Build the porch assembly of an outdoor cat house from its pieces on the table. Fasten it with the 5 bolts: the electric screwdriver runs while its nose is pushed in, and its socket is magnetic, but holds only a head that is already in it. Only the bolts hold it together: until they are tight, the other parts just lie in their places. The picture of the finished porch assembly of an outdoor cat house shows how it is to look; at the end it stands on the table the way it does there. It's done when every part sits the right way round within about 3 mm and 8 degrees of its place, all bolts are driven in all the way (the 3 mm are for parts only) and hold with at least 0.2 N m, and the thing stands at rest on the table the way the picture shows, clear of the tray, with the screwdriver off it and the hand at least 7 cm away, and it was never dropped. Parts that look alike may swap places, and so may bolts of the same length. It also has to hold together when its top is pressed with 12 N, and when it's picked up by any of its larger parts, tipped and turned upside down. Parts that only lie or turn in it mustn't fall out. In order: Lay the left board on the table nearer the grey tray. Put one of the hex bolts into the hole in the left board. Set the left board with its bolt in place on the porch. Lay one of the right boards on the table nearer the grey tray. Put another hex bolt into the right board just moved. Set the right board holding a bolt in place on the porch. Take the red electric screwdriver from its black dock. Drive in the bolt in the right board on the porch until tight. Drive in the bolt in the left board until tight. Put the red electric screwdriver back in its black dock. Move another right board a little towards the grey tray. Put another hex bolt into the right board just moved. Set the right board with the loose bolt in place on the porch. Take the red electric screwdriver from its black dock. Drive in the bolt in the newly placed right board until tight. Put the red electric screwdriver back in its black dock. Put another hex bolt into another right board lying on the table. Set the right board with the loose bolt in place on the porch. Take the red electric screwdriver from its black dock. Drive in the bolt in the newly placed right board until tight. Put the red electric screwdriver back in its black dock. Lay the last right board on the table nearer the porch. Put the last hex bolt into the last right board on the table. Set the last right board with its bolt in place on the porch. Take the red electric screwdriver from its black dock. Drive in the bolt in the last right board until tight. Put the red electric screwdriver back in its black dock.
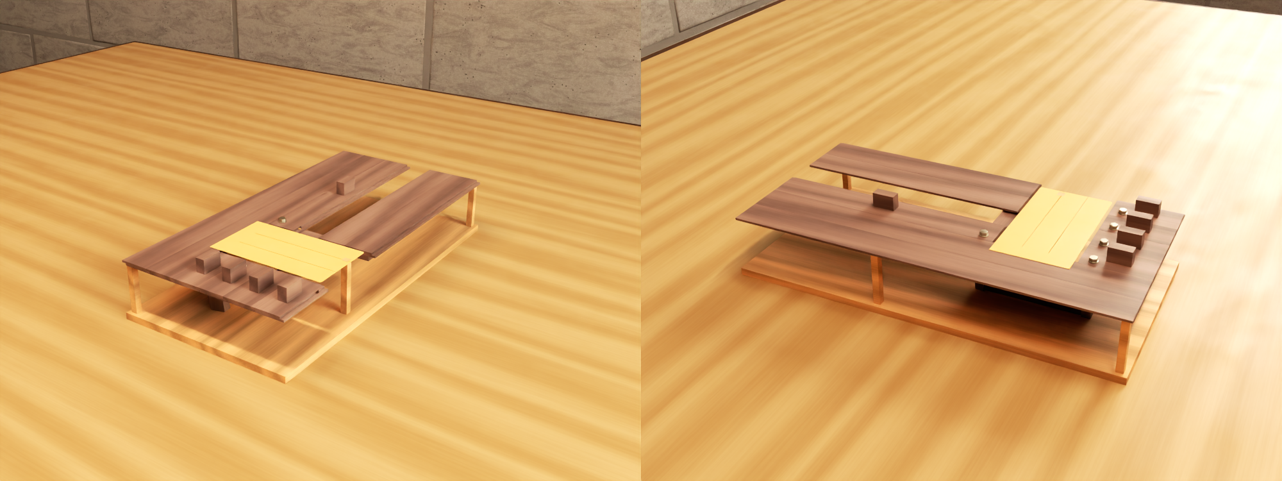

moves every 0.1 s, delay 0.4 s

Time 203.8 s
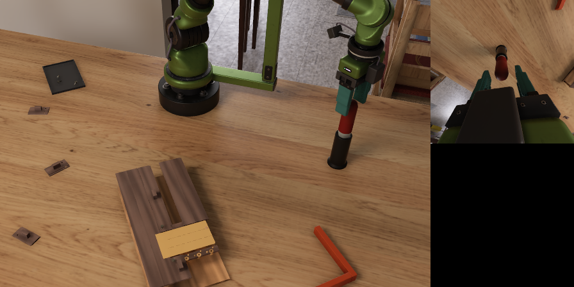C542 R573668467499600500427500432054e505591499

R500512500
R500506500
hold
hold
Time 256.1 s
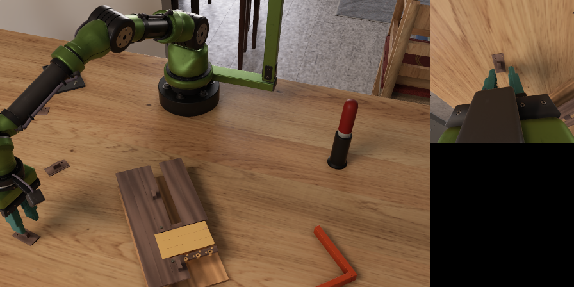C542 R401702410500600500547500588028e446623470

hold
hold
hold
hold
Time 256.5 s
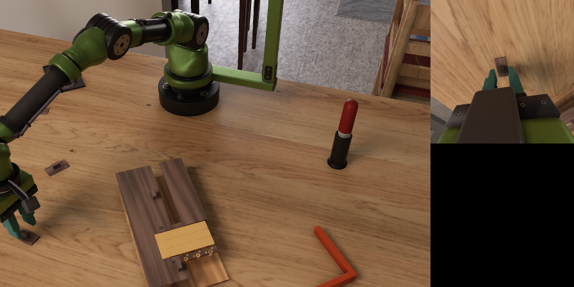C542 R399705410500600500548499588028e445626469

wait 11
R500501500500500500490
R499504501
R499508501
R499511500
R500512500
R500509500
R500505500
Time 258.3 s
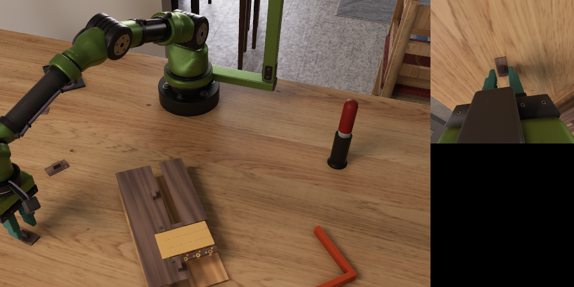C542 R399705410500600500548500588028e444626469

hold
hold
R500500500500500500482
hold
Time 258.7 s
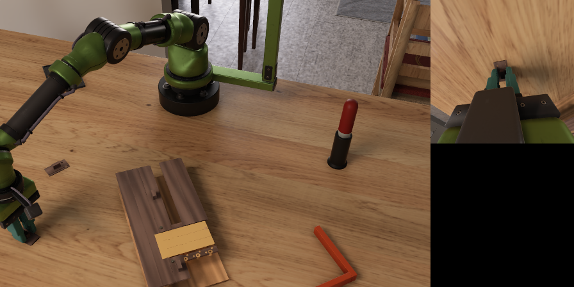C542 R399710410500600500548499588018e444629468

hold
hold
hold
hold
hold
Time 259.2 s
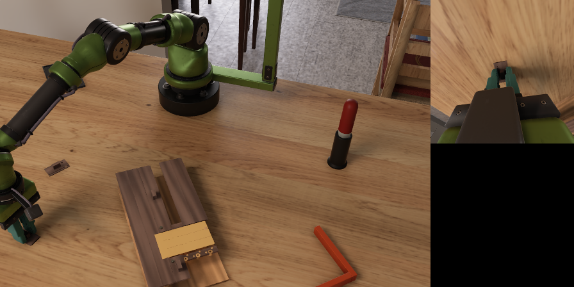C542 R399710410500600500548500588009e444629468

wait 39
R500498500
R500496500
R500493500
R500491501
R501490504500503500500
R503491509500507500500
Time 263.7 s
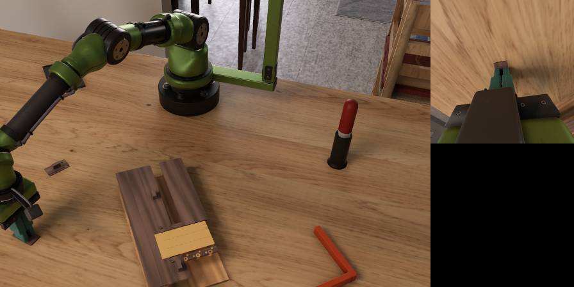C542 R399710410500600500548499588007e444629468

R505493517500512500500e505476511
R507495525500516500500
R509497531500520500500
R509499533500522500500
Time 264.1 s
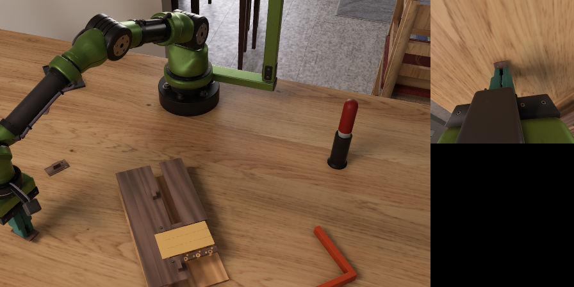C542 R400706411500600500551500586007e445624470

R508502529501519500500
R506505522501515500500
R504508514501509500500
R503510507500505500500
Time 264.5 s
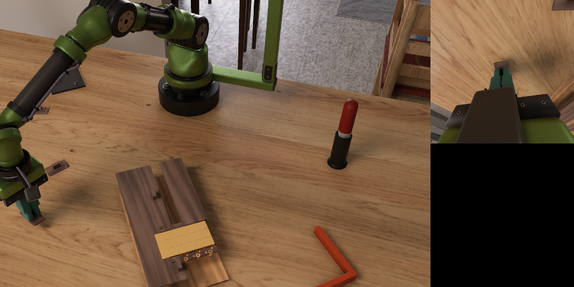C542 R402704420500600500568500573007e448614474

R501510502
R500509500
R500506500
R500504500
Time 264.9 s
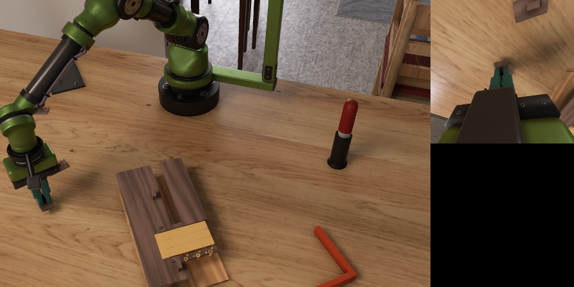C542 R405706430500600500583500556007e451608478

hold
hold
hold
hold
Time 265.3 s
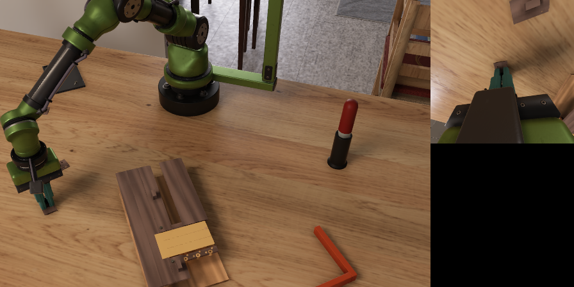C542 R405710431500600500584500554007e451610477

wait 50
R500500500500500500514
R500500500500500500513
hold
hold
hold
R500498500
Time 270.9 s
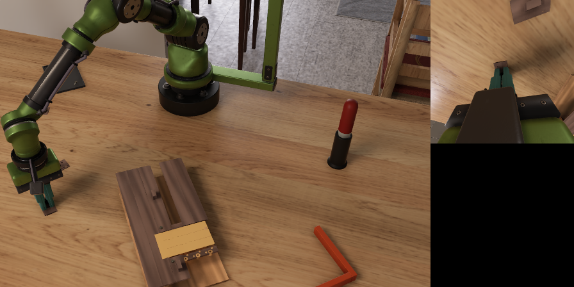C542 R405710431500600500584500554008e451610477

R500496500
R500492500
R500488501500500500504
R499486507500501500500
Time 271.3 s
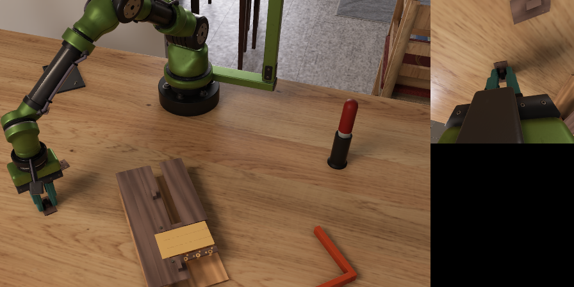C542 R405710431500600500584500554020e451610477

R497486515500502500500
R494486527500503500500
R493487537500504500500
R492489545500506500500
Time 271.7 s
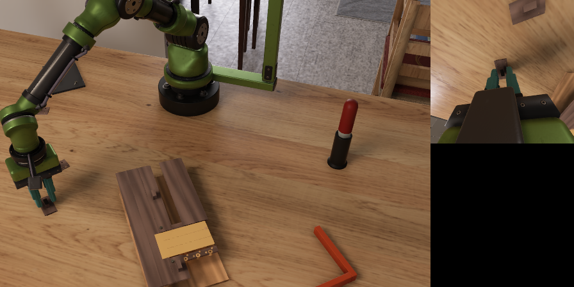C542 R405706432500600500584500554020e452607479

R491490549500507499500
R491492551501506499500
R492494551501506500500
R492496551501506500500
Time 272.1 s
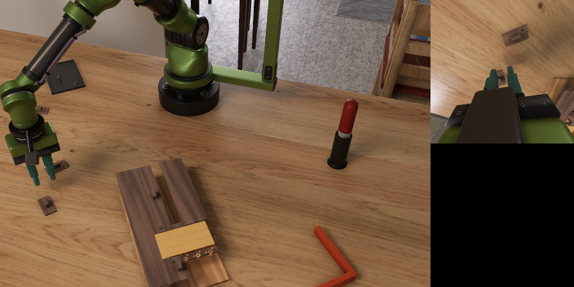C542 R402700447499600499587501549024e453599487

R491497550500506500500
R491499550500507500500
R491500550500507500500
R491500550501506500500
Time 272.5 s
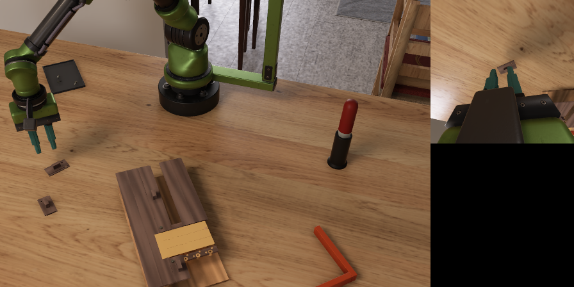C542 R399697466500600500591500541024e453594495

R491500551501506500500
R491500551500506500500
R491500550500506500500
R490500550501507500500
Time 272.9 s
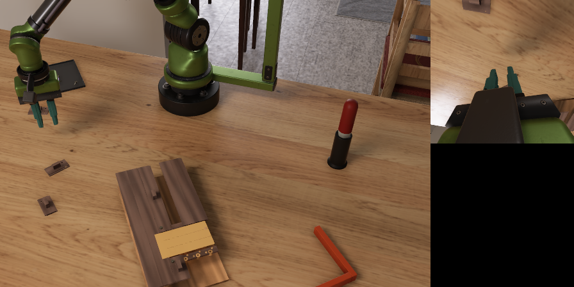C542 R394697490500600499595500531024e452589505

R490501551501507500500
R491504551500506500500
R491506550500506500500
R491507551500506500500e482506517
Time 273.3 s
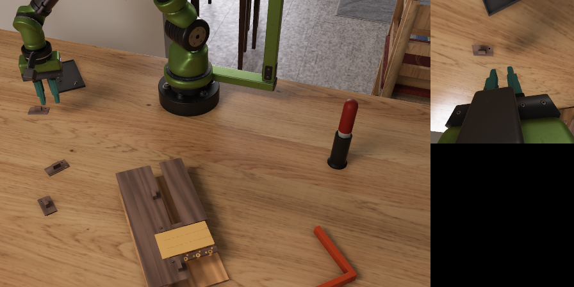C542 R390697512500600500598500522024e449589512

R491508550500506500500
R492510546501506500500e479512507
R494512540501505500500e478515499
R496512528500504500500e481514497
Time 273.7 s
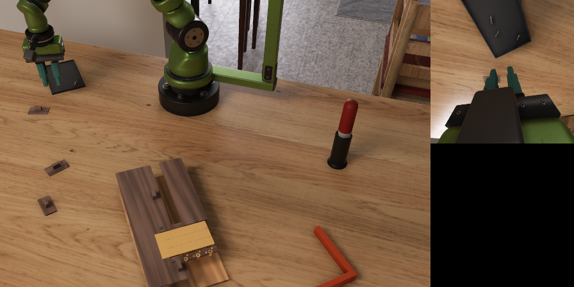C542 R386699532500600499599500514024e444590516

R497512518
R498509509e490509496
R499506503
hold
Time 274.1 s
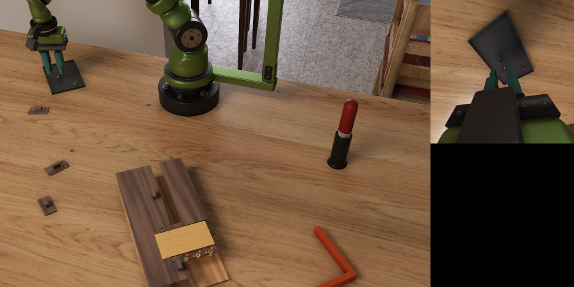C542 R383703550500600500600500505024e435595520

R500501500
hold
hold
hold
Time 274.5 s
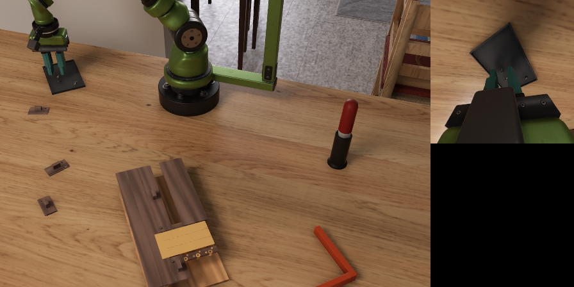C542 R382707554500600499600500504024e430599519

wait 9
R500501500500500500488
R500502500500499500500e498502496
R499503500500497500500
R499503501500496500500e497504496
R499504501500497500500
R500505500
R500506501
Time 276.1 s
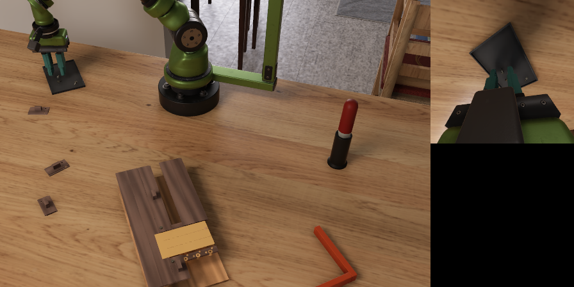C542 R382707554500600500600500506012e429600518

R500506501
R500505500
R500504499
R500500500
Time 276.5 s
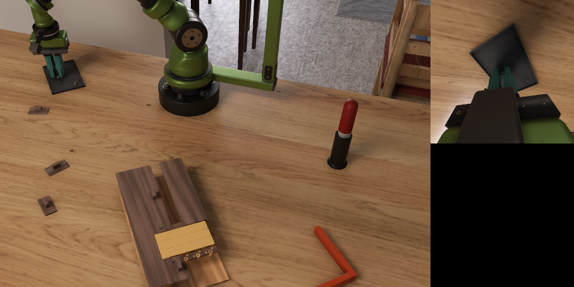C542 R382709554500600499600500509012e428601518

hold
hold
hold
hold
hold
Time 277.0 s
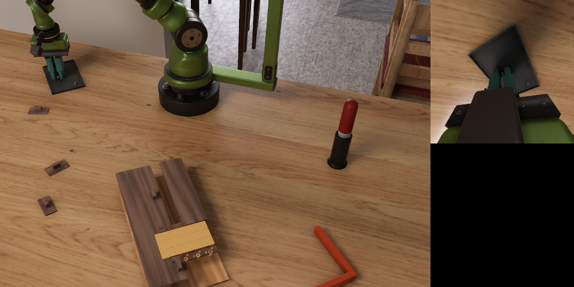C542 R382711554500600500600500509012e427602518

R500500500500500500488
hold
hold
hold
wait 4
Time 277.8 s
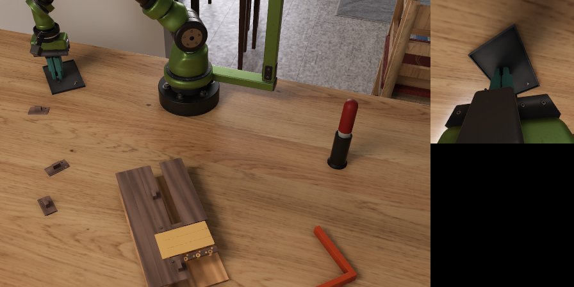C542 R382711554500600500600500509006e427602518

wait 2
R500499499
R500498499
R500496501
R499493504500501500500
R499494508500502500500
R499498511500503500500
R499502510500503500500e494506499
R499505506
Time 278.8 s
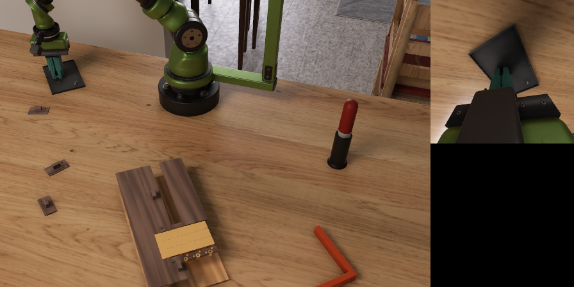C542 R382710554500600500600500509006e428601518

R500506503501501500500
R500505501
R500503500
hold
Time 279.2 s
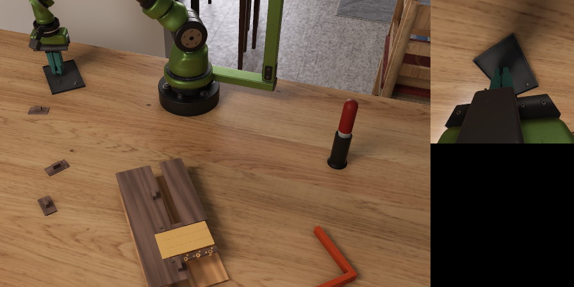C542 R382709558500600499600500505006e426603518

hold
hold
hold
hold
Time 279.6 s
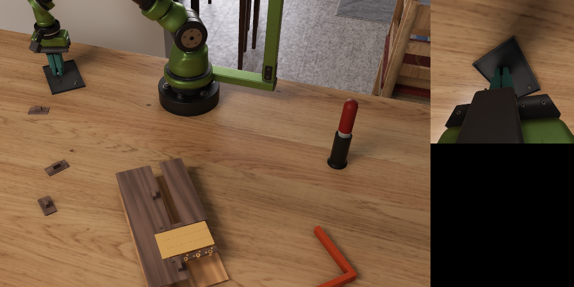C542 R381711558500600500600500504006e425603518

R500500500499500500514
R500500500499500500506
hold
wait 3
R500499500
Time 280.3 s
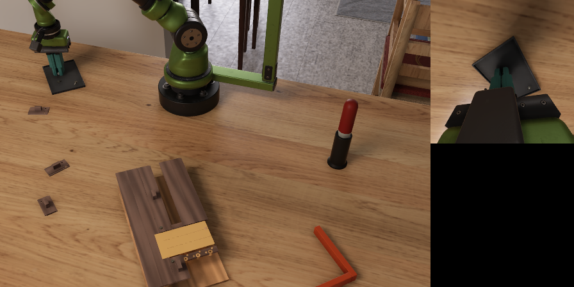C542 R381711559500600499600500504006e425603519

hold
R500497500
R500495500
R500493498500500500512
R500493496
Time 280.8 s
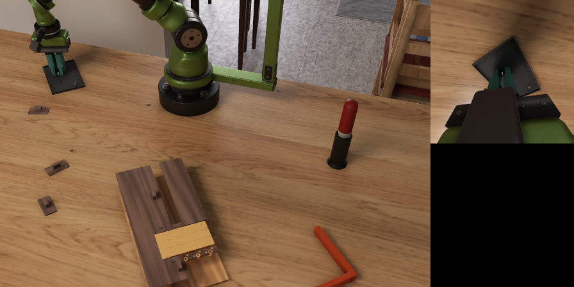C542 R381710558500600499600500504012e425603519

R500495494
R501497492e504499491
R501498492
R500500494
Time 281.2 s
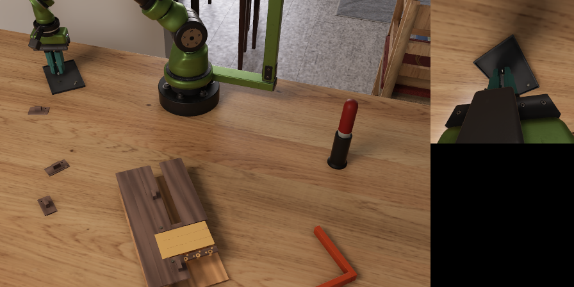C542 R381708558500600499600500504012e426602518

R500500497
hold
hold
hold
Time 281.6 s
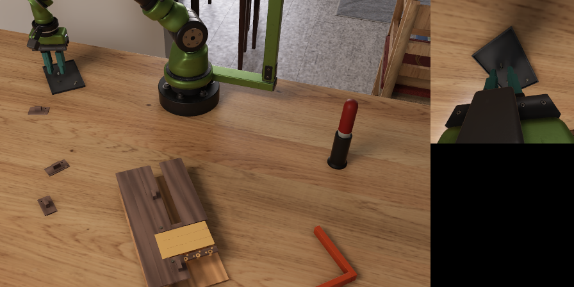C542 R382707555500600499600500504024e428601515

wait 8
R500500500501500500488
R500501500
R500503499500501500500
R499504499
R499505500
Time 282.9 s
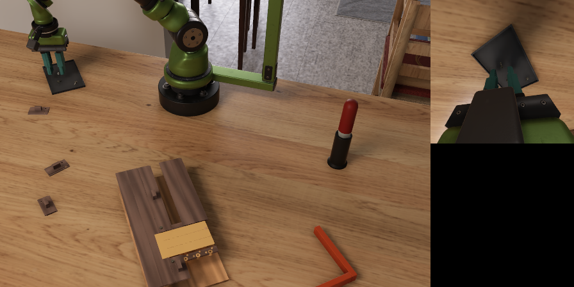C542 R382707554500600499600500504024e428601515

R500505500
R500505500
R500505500
R500505500
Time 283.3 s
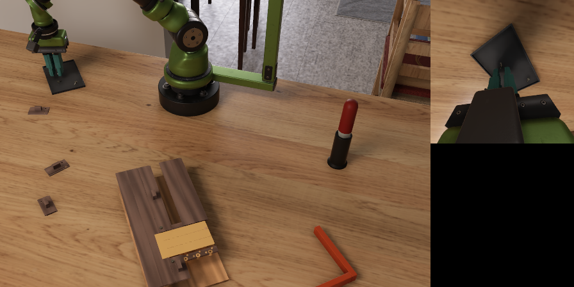C542 R381708554500600500600500503012e428602515

R500505500
R500504500
R500500500
hold
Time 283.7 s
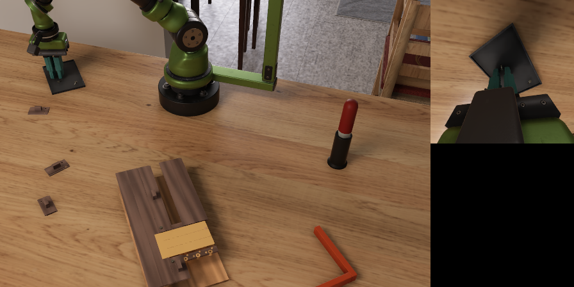C542 R381710554500600500600500503012e427603515

hold
hold
hold
hold
R500500500500500500488
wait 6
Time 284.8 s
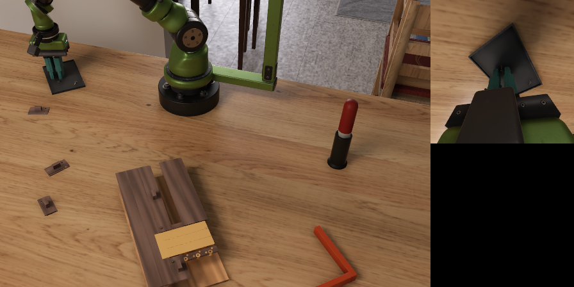C542 R381711554500600500600500503006e426603515

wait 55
R500499500
R500498500
R500495500
R500492500
R500489496499499500500
R500488488497497500500
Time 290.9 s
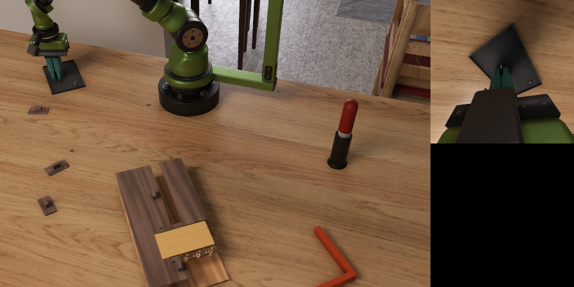C542 R382710554500600500600500503006e426603515

R502488478494494499500
R502488467492492498500
R503488458490490498500
R503488451488488498500
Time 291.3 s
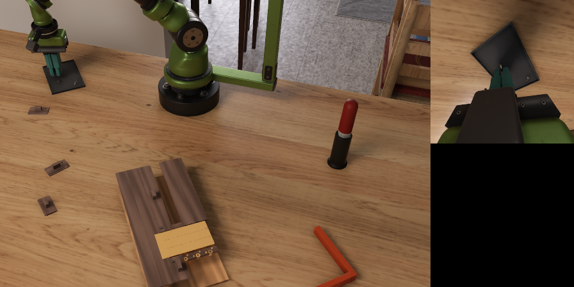C542 R382706552500600498600500505006e429601515

R504489449487487497500
R505492449488487496500
R505494450488487496500
R504495450488487495500
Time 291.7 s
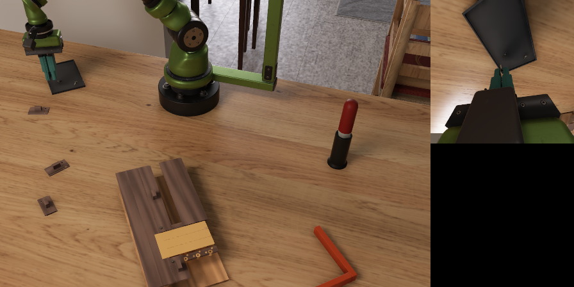C542 R383701535504599484598499520006e434596514

R504496450488487494500
R504497450488488494500
R505497450488488494500
R505497451489487494500
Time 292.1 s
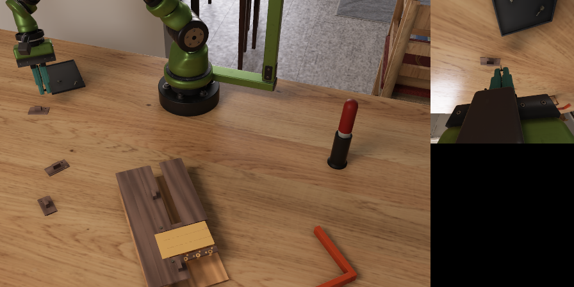C542 R385698513515594469592498539006e435596513

R505496452489487493500
R505496452489488492500
R505498452490488492500
R505499452490488492500
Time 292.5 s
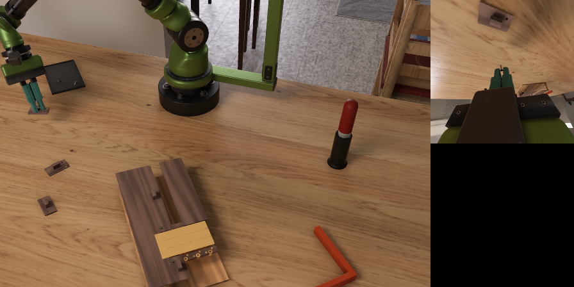C542 R387696491531585458583498556006e431600510

R505500452490488491500
R505502452491488491500
R505503452492488491500
R506504454492488491500
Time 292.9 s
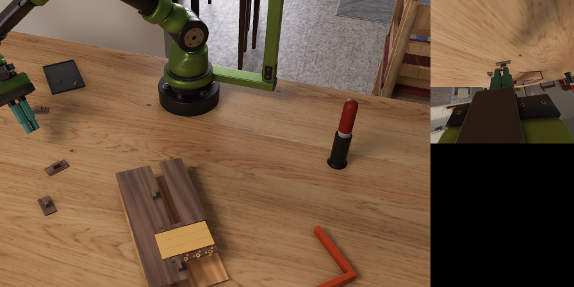C542 R390695470549574454570498571006e425609505

R506507458492489491500
R506510463494491492500
R506512472496493494500
R505514482497496496500
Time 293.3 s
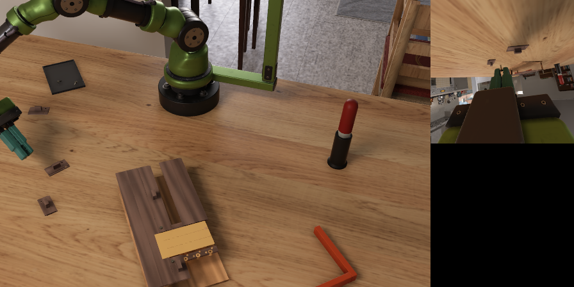C542 R392696452565562456557498582006e419620501

R503513490
R502509496
R501505499
R501502500500500500500
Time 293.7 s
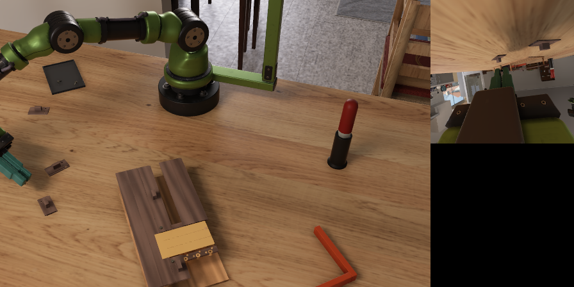C542 R394700438577551461546499589006e414639494

hold
hold
hold
hold
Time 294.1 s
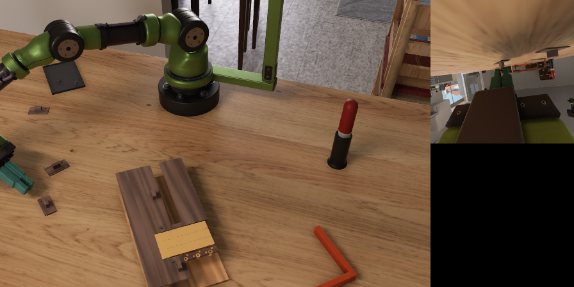C542 R395704436577550461546500589006e413644493

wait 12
R501500499
R503501498
R504501498
R504501498
R504500497
R505500497
R505501498
